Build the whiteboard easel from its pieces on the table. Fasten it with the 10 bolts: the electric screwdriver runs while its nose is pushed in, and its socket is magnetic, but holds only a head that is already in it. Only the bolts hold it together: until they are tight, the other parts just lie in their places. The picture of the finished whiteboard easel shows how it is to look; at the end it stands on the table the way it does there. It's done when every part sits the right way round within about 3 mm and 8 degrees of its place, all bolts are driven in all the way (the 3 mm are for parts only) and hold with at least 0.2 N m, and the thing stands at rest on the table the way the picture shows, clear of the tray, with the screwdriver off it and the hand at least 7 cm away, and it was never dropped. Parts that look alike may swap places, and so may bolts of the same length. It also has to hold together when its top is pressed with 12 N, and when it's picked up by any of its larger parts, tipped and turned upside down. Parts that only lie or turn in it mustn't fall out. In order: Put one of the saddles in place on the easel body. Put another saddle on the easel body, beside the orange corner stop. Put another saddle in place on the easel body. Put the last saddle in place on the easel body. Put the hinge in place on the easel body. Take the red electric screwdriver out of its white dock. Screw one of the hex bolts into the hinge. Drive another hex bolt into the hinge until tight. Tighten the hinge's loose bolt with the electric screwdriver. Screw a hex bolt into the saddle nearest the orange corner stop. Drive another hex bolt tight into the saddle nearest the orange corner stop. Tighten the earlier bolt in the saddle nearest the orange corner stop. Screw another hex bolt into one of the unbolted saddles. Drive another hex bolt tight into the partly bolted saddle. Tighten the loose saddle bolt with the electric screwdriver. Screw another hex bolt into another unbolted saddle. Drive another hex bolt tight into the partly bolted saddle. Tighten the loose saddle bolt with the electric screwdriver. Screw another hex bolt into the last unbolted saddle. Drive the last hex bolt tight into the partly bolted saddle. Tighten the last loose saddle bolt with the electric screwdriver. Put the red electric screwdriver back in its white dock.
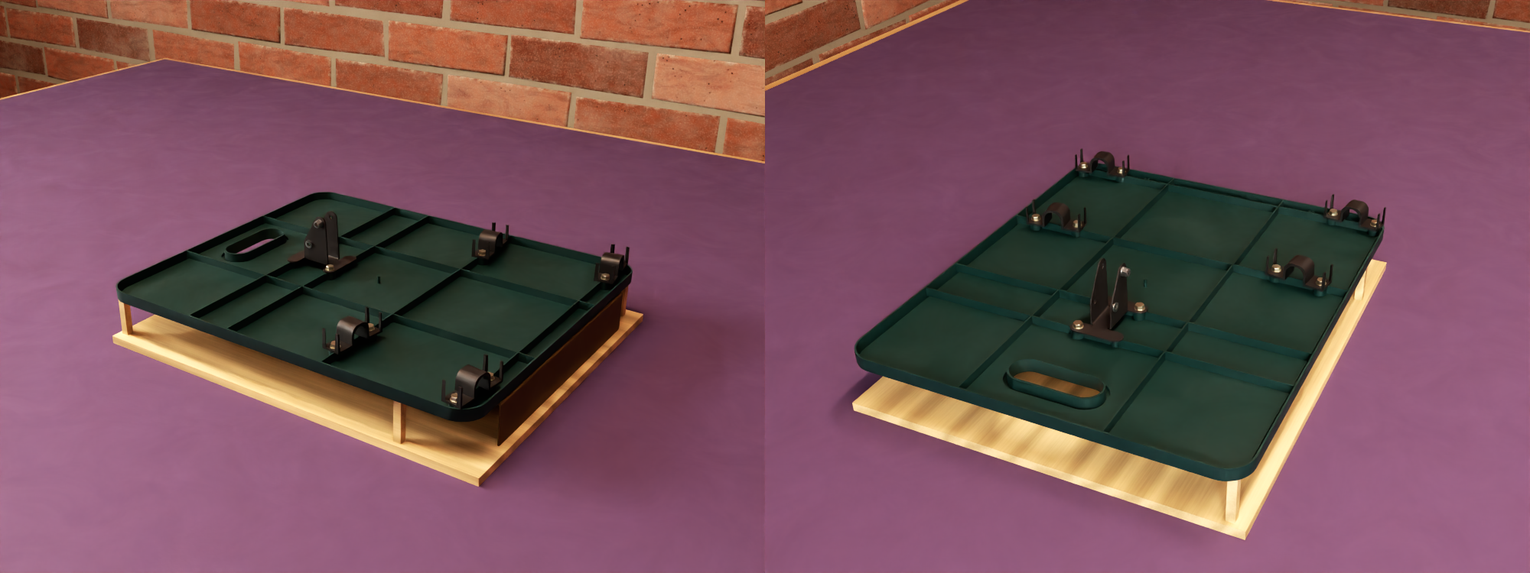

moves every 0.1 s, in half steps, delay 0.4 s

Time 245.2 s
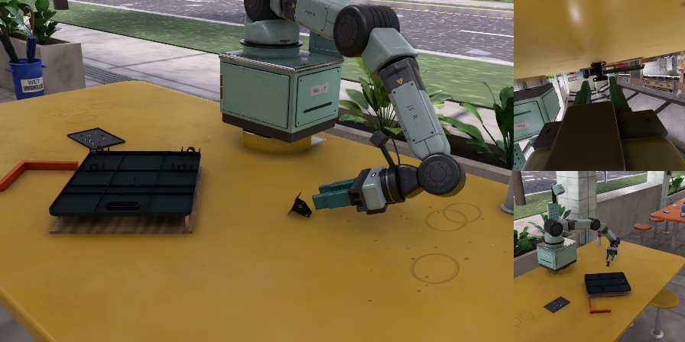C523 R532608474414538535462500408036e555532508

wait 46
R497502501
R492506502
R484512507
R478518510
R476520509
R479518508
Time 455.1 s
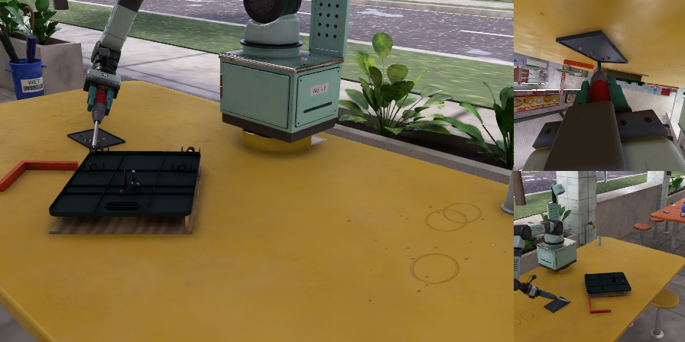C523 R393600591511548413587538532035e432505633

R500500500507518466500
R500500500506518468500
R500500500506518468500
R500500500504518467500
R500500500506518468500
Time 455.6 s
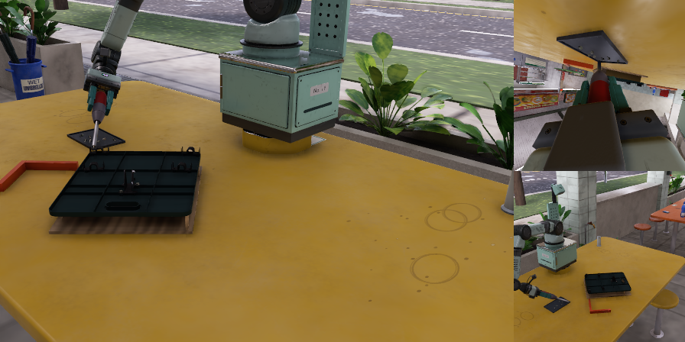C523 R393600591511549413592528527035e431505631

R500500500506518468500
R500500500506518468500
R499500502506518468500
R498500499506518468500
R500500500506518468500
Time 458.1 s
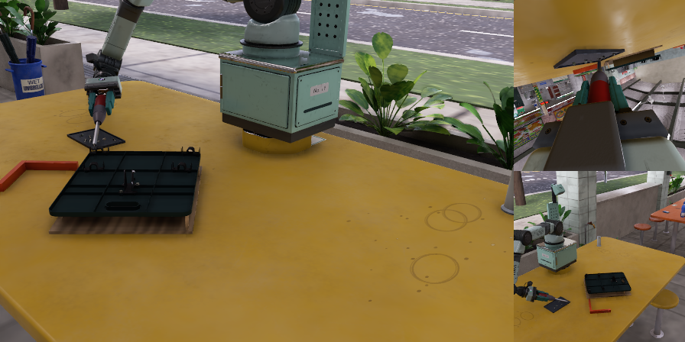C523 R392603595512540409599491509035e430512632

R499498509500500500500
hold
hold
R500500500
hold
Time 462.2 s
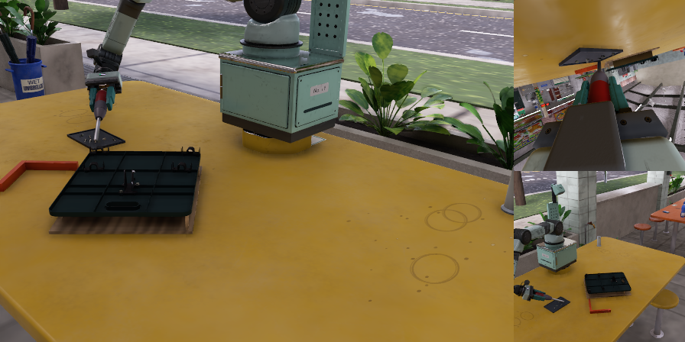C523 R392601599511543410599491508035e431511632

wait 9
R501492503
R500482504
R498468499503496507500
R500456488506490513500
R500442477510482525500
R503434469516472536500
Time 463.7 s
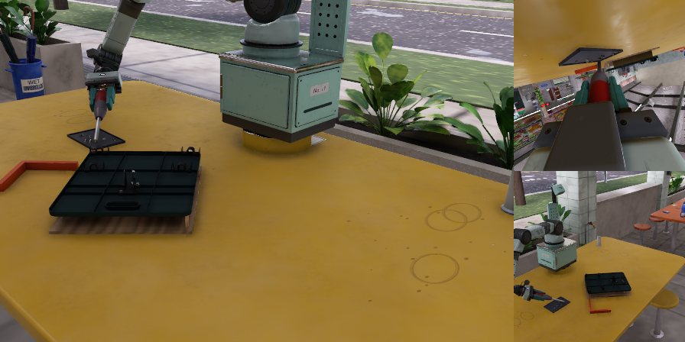C523 R392601599512543410599491508035e431511632

R502430463520464543500
R499434460521462546500
R500440455519460545500
R503446450520458540500
R504452444518456539500
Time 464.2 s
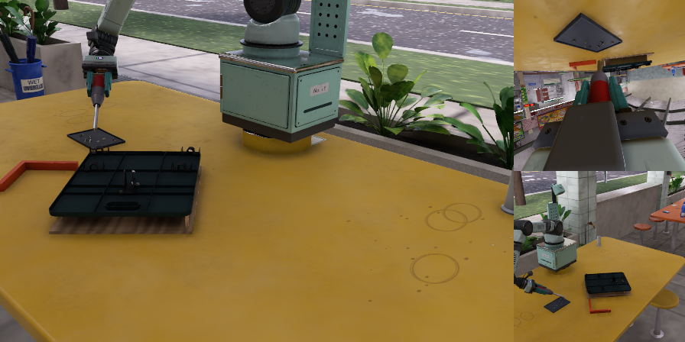C523 R392586594515555418596511525035e433489625

R505458439518454539500
R506464438517452537500
R509468435518450535500
R513472433519450533500
R515476430519450530500
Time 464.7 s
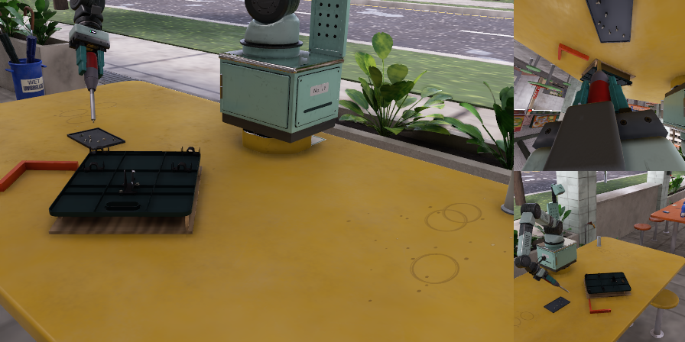C523 R393572581517576437569537563035e440468609

R516478428517448529500
R515482430518446528500
R516486428519446526500
R518488429519444526500
R520490433519446523500
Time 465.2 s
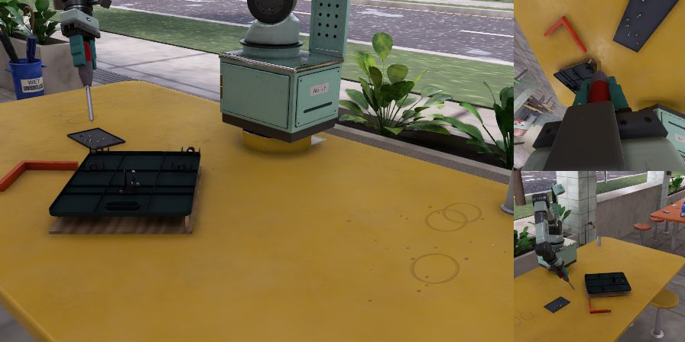C523 R396565563515590460519537591035e448456593

R524492428521444520500
R523496432520448517500
R523500436517452515500
R519504446514464511500
R517506454510476506500
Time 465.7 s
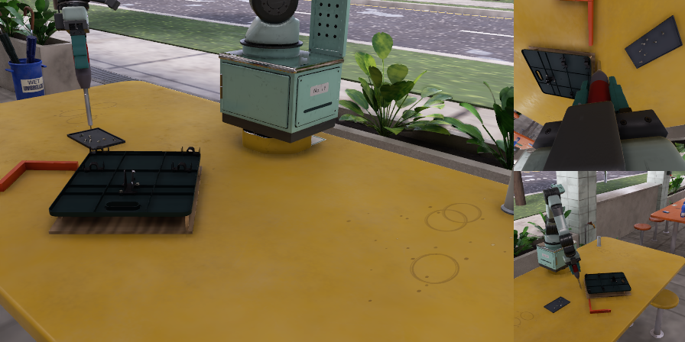C523 R401562544507598483464518591035e454452576

R512508465505484503500
R509510475503492502500
R504512486
R501512494
R499508497
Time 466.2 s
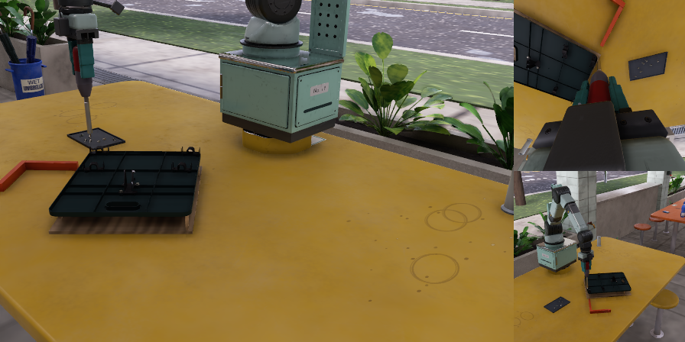C523 R406563528500600498433501574035e457452565

R501506498
R500504500
hold
hold
hold
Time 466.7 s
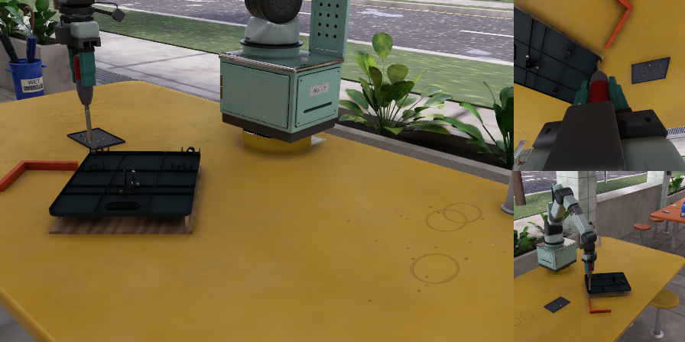C523 R407566526499600500432500573035e456454562

hold
hold
hold
hold
R500500500
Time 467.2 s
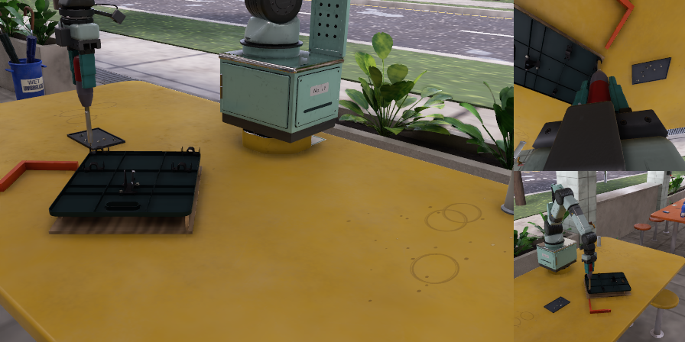C523 R407567526499600500432500573035e456454562

hold
hold
hold
hold
hold
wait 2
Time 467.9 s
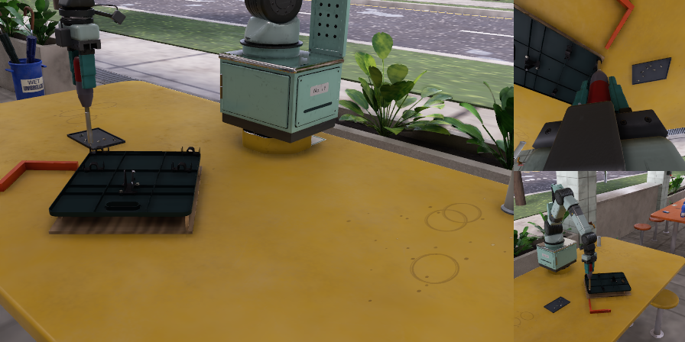C523 R407567526499600500432500573035e456454562

hold
hold
hold
hold
hold
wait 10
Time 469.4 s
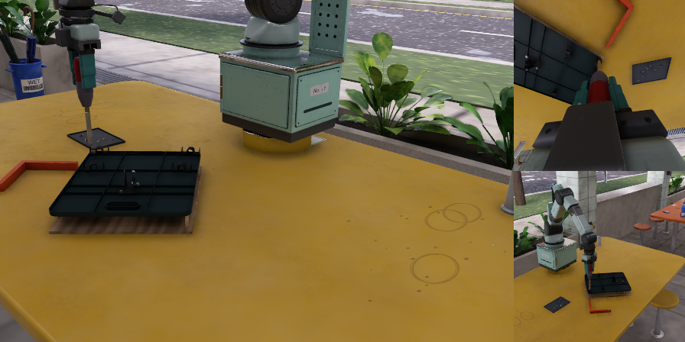C523 R407567526499600500432500573035e456454562

hold
hold
hold
hold
hold
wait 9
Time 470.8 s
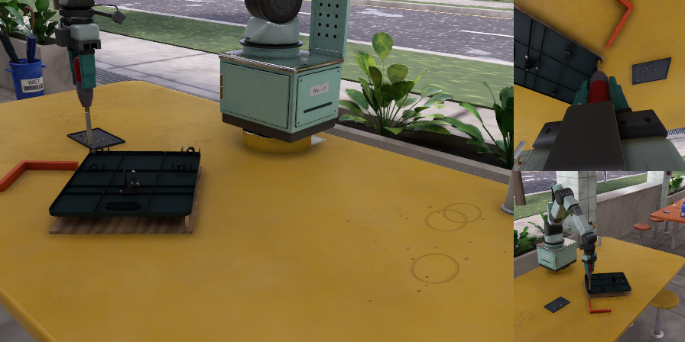C523 R407567526499600500432500573035e456454562

hold
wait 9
R502500501
R503508499
R503512499
R502512501
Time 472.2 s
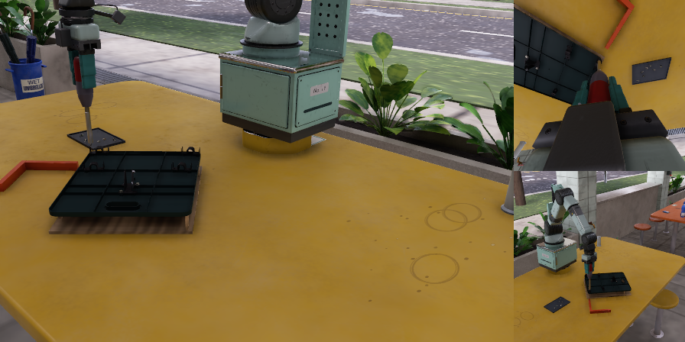C523 R407567526499600500432500573035e456454562

R499508502
R500506500
hold
R500500500
hold
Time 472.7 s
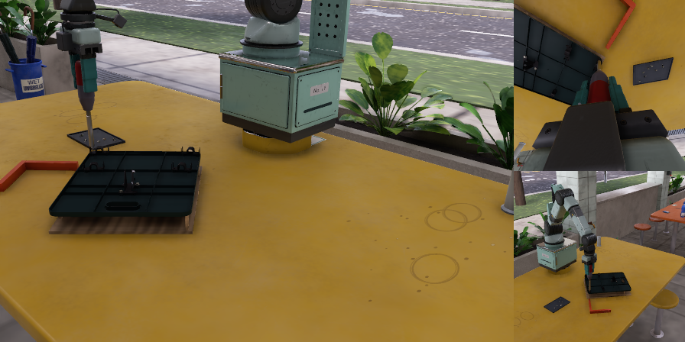C523 R407570526499600499432500573035e455455562

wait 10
R500500500
R500502500
R500502500
R500502500
R500502500
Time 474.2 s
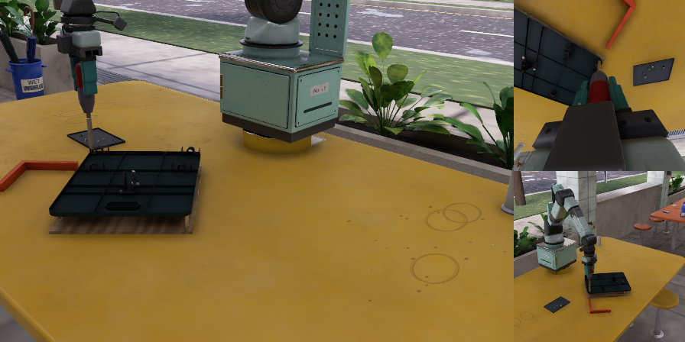C523 R407571526499600499432500573035e455455561

hold
hold
hold
hold
hold
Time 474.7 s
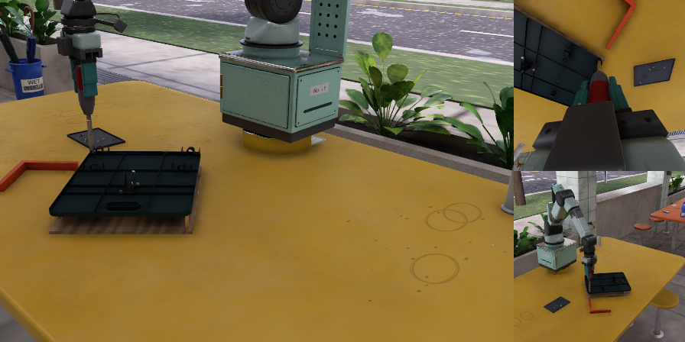C523 R407572526499600500432500573035e454456561

Re507500488
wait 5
R498498499
hold
R500500500
R500502500
hold
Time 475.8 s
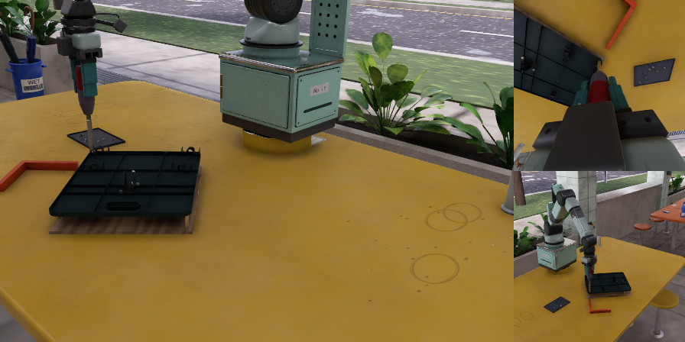C523 R407572526499600500432500573035e455456560

R500500500
R502500501
R502500504
R501500503
R496500502
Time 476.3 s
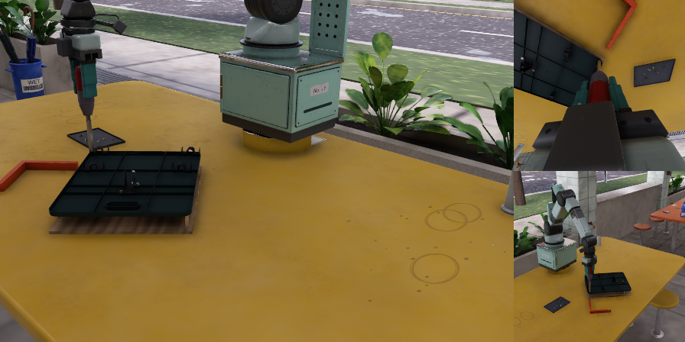C523 R407572526499600499432500573035e455456559

R496502500
R497502498
R500502496
R504502498
R503502499
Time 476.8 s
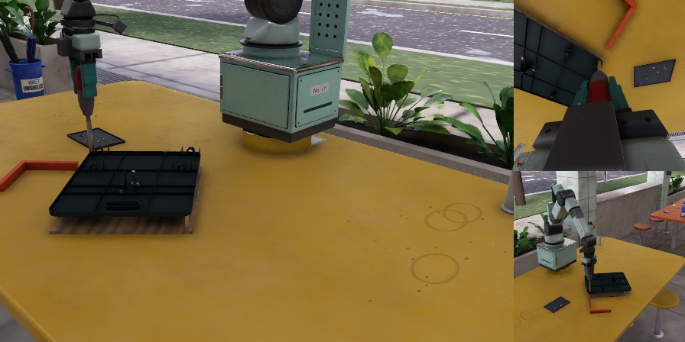C523 R407572526500600499432501573035e454456560

R499502502
R499502502
hold
hold
hold
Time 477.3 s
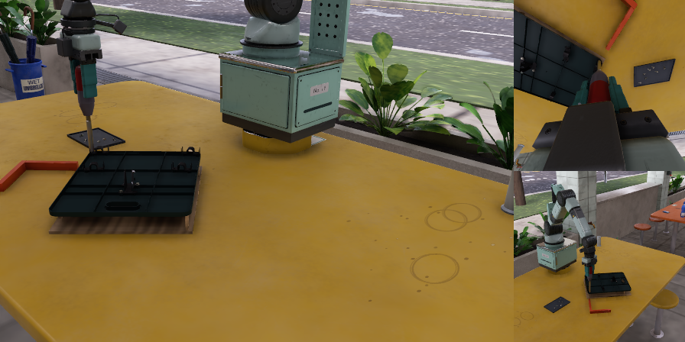C523 R407572526499600500432500573035e455456559

Re505502489
hold
hold
hold
hold
hold
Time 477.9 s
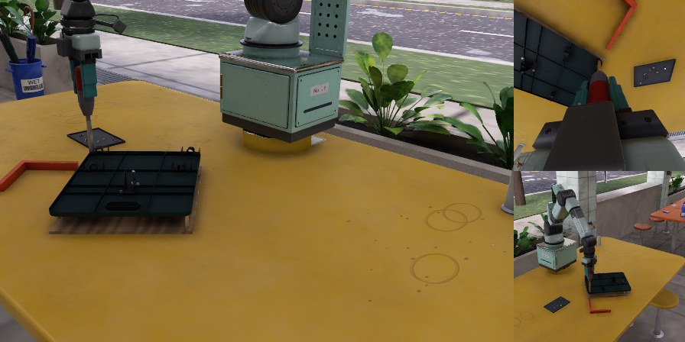C523 R407572526500600499432500573035e455456559

R500504500
R500506500
R500508500
hold
R500506500
R500506500
hold
R500506500
hold
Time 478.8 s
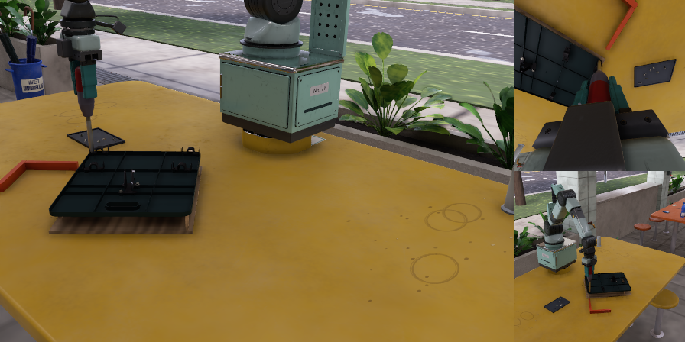C523 R407573526500600499432500573035e455456558

R500506500
hold
R500506500
hold
R500506500
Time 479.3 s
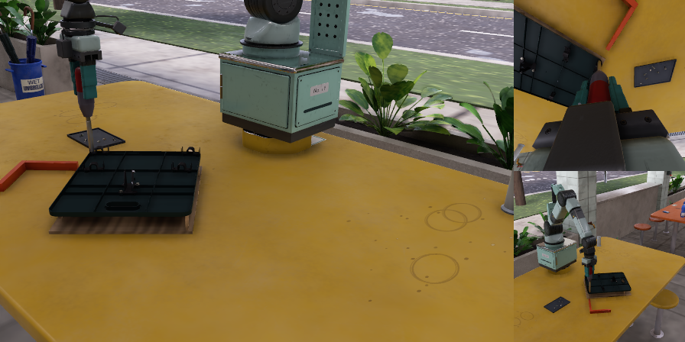C523 R407573526500600499432500573035e455457558

hold
hold
R500504500
R500500500
R500498500
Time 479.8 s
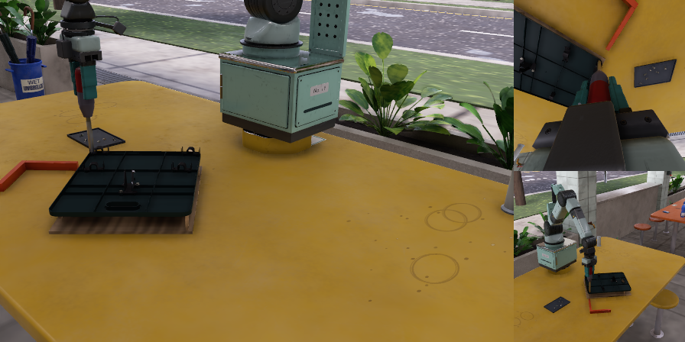C523 R407573526500600499432500573035e455457558

hold
R500500500
hold
hold
hold
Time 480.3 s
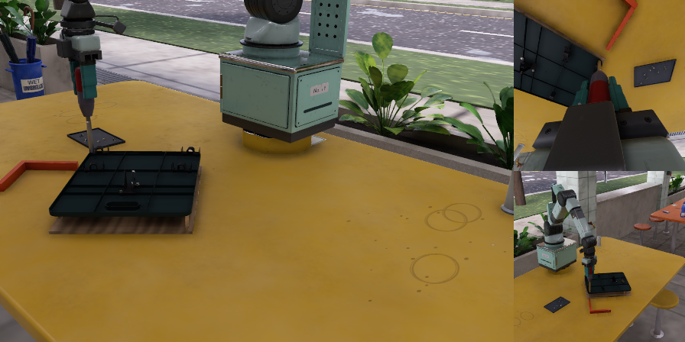C523 R407573526500600499432500573035e455456558

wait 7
R503502499503500502500
R505504496504500505500
R511504490508500510500
R516504486513500513500
R519504484514500516500
R521506485513500517500
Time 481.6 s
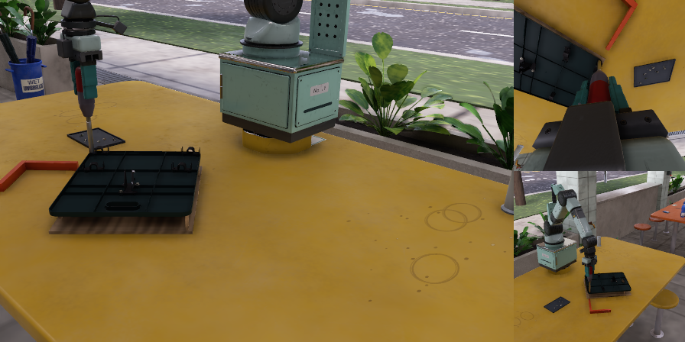C523 R408573525498600501432498573035e456456557

R521508485513500517500
R519508484514500516500
R519510484514500516500
R521510485514500516500
R521512485514500516500
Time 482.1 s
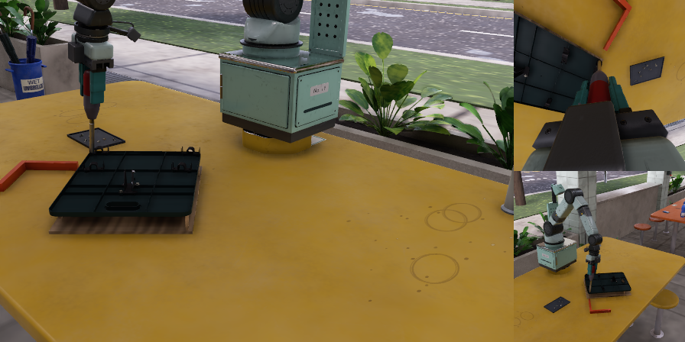C523 R412573521483598514434478572035e467455544

R521514485514500516500
R518514485512500515500
R516512489512500512500
R511506493507500507500
R504500498
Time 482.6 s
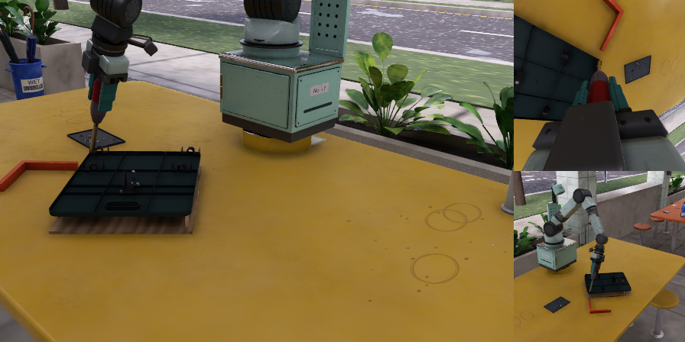C523 R418576516467590527439458567035e480460530

R500496500
R500494500
R500492500
R500488500
hold
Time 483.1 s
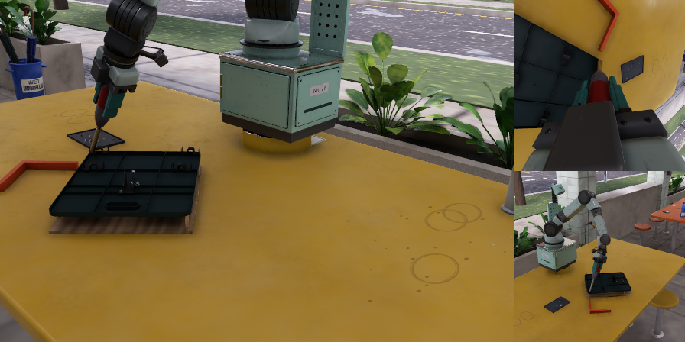C523 R420577515462587532442450564035e485462524

hold
hold
hold
Re515504491
hold
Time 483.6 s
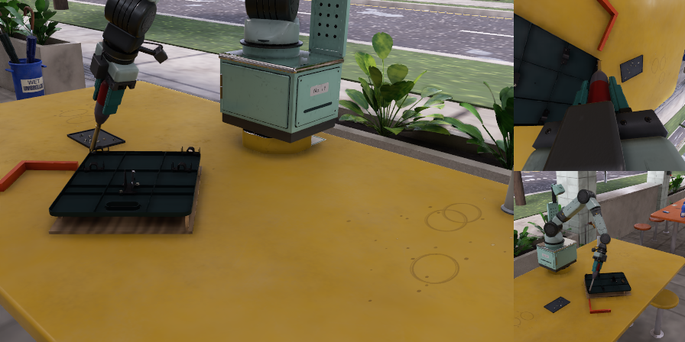C523 R420575515462587532442450565035e485461525

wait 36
R500496500
R501490498
R499480502
R492472514500498496500
R483470532502496489500
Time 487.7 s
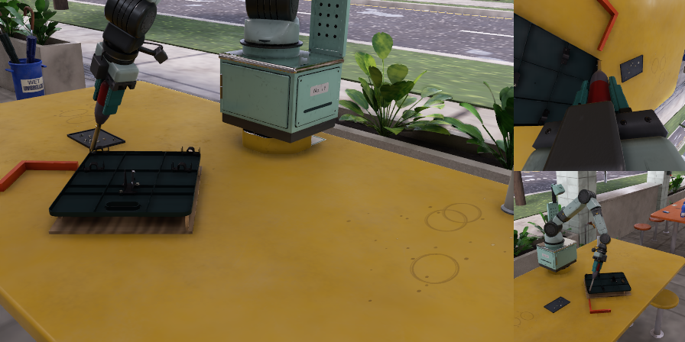C523 R420575515462587532442450565035e487462524

R465470556502492478500
R451476580500488465500
R443482592495484462500
R445486597490480463500
R447488608483478466500
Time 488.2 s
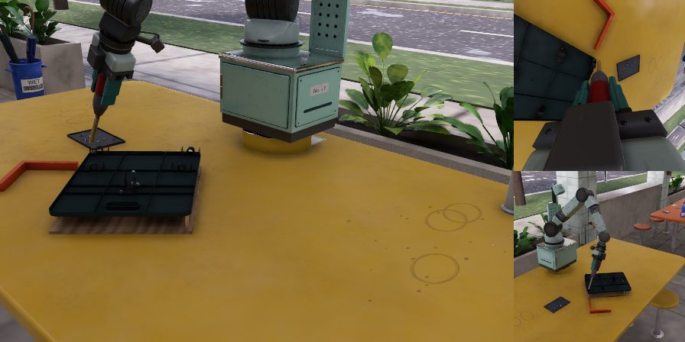C523 R417569519466589532437454563035e482456533

R452490612477476472500
R459498611475474480500
R467510611475474487500
R480518586480480495500
R485520562487486499500
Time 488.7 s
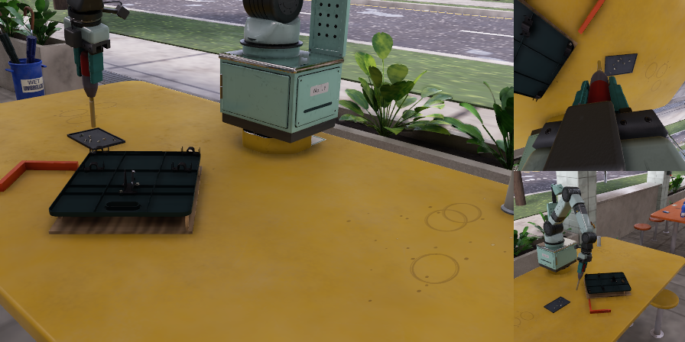C523 R403566546493598520417484553035e460452560

R492522540493492500500
R496520526
R499516513
R496512507
R498510503
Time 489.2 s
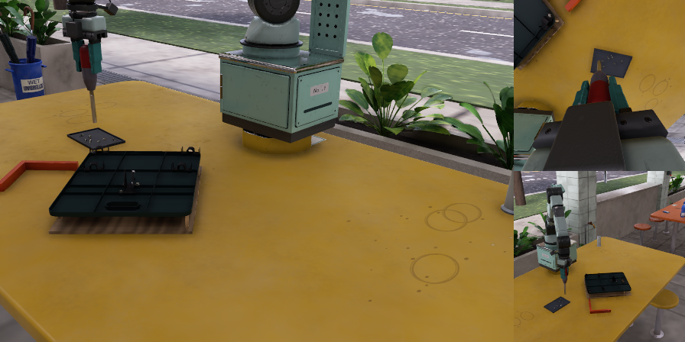C523 R397569568499600501407499538035e452453580

R497506501
hold
R497500501
hold
R500500500
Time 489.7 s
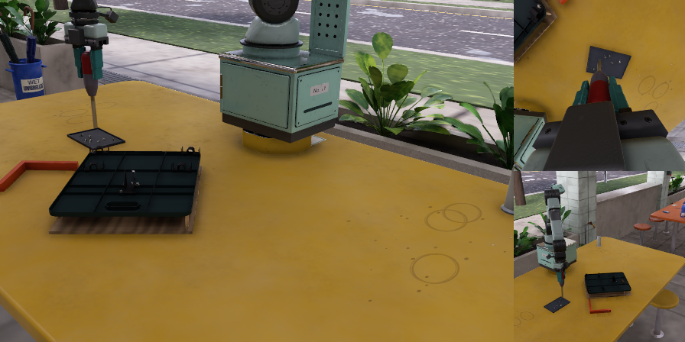C523 R396574571499600500407499537035e450454581

hold
hold
hold
hold
hold
hold
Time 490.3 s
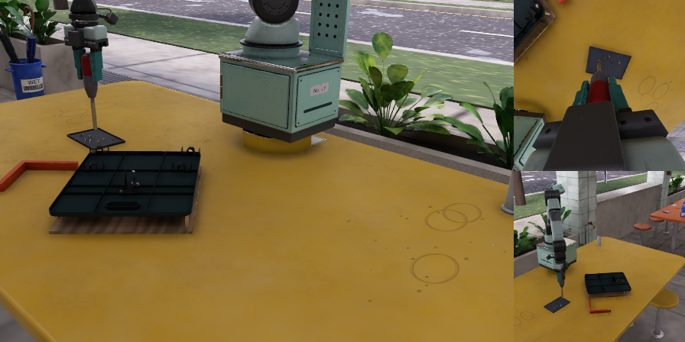C523 R396574571499600500407499537035e450455581

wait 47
R502502501
R502512504
R506524506
R509530505
R507528504
R503522502
R500516500
R501510498
R500506500
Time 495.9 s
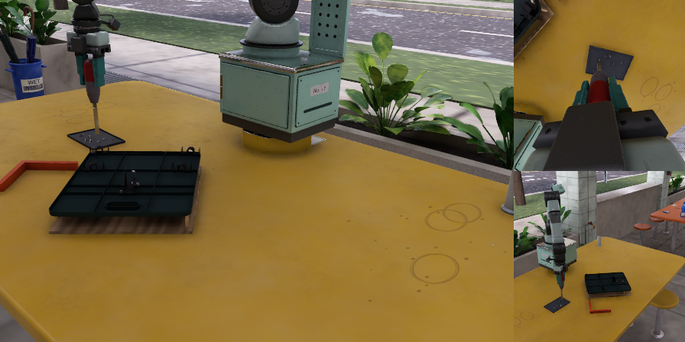C523 R397580572499600500407499537035e447457581

R500504500
R499504502500502500500
R499502506500508500500
R494502513500514500500
R493502519502520501500
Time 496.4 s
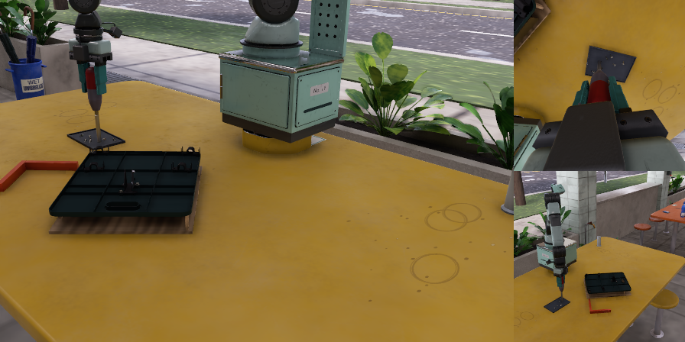C523 R397583572499600500407499537035e445459581

R491504523502524501500
R491504525500526500500
R490504527500528500500
R491504530500532500500
R493504531503534499500
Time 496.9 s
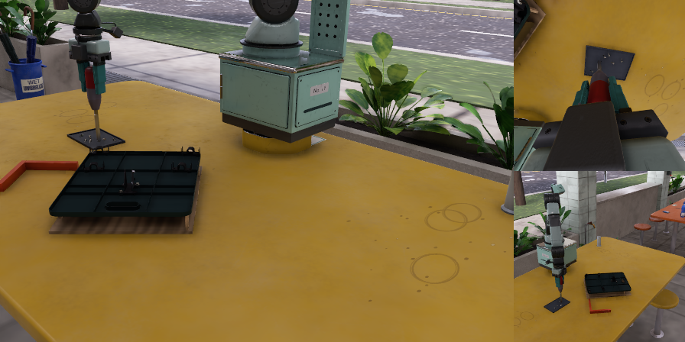C523 R396583575499600500412499548035e445459581

R492502532503536499500
R490502531500536500500
R489504533500536500500
R488504535502536501500
R489504533502534501500
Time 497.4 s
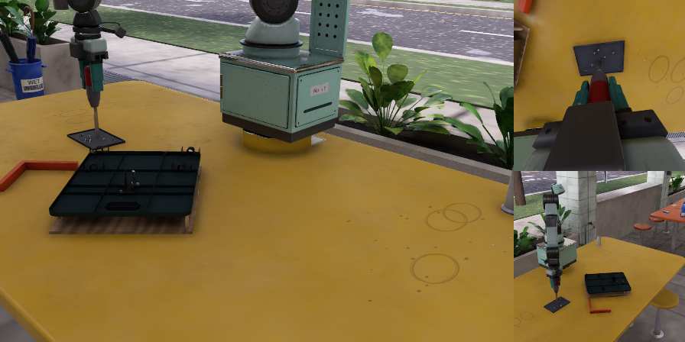C523 R393583582499600500429499570035e444460583

R490504531500532500500
R491504530501532498500
R492504528503530499500
R494504525502526501500
R495504520500522500500
